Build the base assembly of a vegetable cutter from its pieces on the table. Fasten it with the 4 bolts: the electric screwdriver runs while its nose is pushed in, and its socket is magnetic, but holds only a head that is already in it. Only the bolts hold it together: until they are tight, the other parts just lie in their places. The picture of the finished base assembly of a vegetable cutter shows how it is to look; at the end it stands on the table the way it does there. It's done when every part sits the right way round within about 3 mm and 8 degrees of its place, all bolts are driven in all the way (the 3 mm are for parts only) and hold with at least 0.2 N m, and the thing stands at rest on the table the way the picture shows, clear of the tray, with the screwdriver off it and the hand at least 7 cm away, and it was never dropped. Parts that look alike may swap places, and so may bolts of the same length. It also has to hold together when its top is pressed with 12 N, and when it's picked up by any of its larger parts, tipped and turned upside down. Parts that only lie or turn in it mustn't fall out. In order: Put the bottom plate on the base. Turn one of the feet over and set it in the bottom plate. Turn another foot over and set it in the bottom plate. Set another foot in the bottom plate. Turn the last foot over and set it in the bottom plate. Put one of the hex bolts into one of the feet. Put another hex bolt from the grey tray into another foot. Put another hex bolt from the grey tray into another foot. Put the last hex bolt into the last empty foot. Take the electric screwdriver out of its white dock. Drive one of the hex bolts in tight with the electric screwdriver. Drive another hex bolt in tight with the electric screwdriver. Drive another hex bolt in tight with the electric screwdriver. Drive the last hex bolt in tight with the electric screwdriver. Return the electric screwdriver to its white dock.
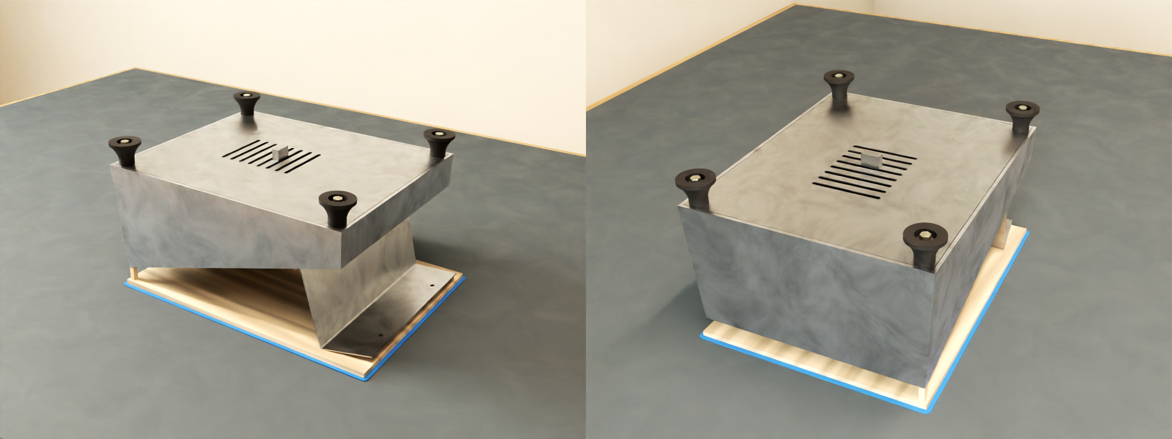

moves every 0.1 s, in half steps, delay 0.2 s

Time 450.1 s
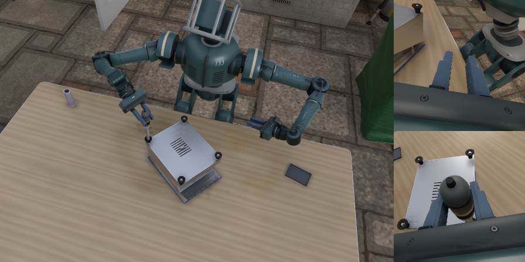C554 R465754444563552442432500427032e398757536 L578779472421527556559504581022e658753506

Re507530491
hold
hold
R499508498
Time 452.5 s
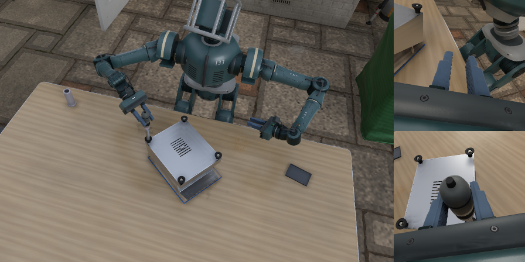C554 R465756444563552442432500427032e399761535 L578779472421527556559504581022e658753506

hold
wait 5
Re509534490
hold
R501516497
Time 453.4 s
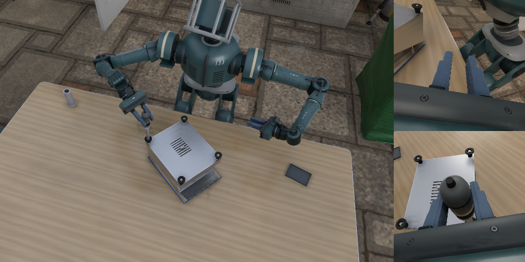C554 R465756444563552442432500427032e400763534 L578779472421527556559504581022e658753506

hold
hold
hold
hold
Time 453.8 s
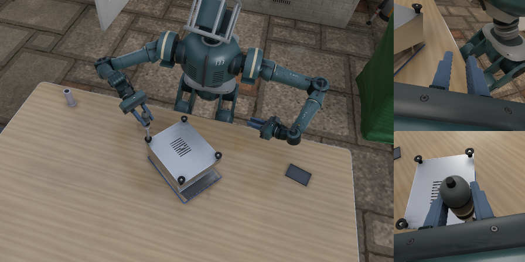C554 R465756444563552442432500427032e400765533 L578779472421527556559504581022e658753506

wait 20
R501508497
R501492497
R498478501
R493472505
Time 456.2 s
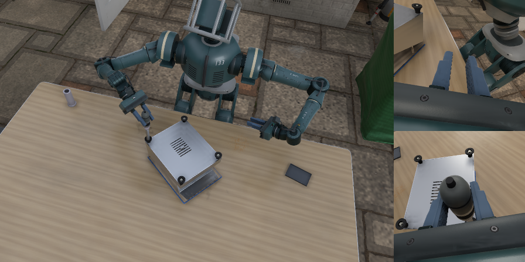C554 R465755444563552442432500427032e400765533 L578779472421527556559504581022e658753506

R478464516500502500500
R455474532500506500500
R432480544498512501500
R418484553500516500500
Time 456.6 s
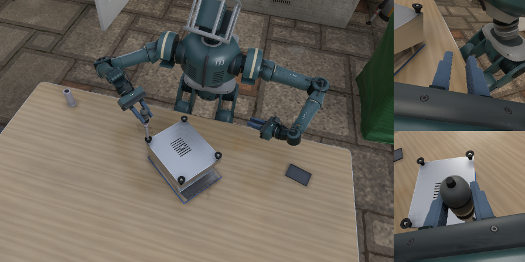C554 R463750445563552442432501427032e400763533 L578779472421527556559504581022e658753506

R412490558500522500500
R406496561500524500500
R408498560500524500500
R408498560500524500500e525404639
